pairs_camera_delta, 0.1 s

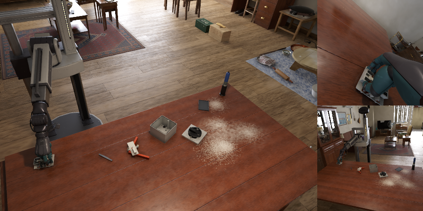R -622 301 1331, -4 75 66, 25 65 -72, 33, tips 15 25 121, 24 73 123, 6 73 122, -8 29 64, -17 31 57. Base. Camera 1919, 3 -75 -66

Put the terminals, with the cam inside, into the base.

position x=+1 y=-4 z=-4 grip=-15 thumb thumb_x=+4 thumb_y=+30 thumb_z=-12 index index_x=-2 index_y=-16 index_z=-3 middle middle_x=-1 middle_y=-15 middle_z=-5 ring ring_x=+0 ring_y=+0 ring_z=-1 little little_x=+1 little_y=+0 little_z=+1 | base forward=+0 left=+0 turn_left=+0.0
